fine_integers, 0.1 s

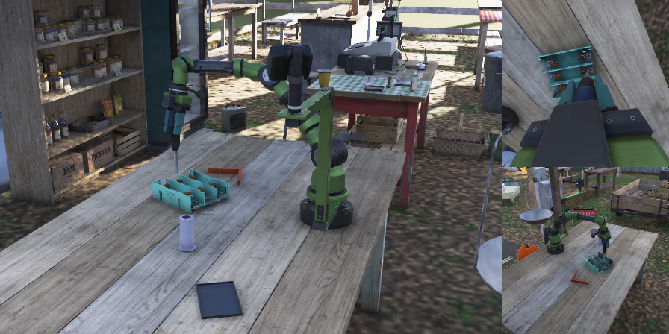R 548 -26 232, 9 22 -97, 92 -40 0, 37. Camera -346 1702 771, 32 -89 -33, -94 -34 1
54788,-2628,23233,-25008,-16440,-3030,3747

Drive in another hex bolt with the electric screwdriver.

54967,-2719,21733,-25003,-16421,-3049,2754
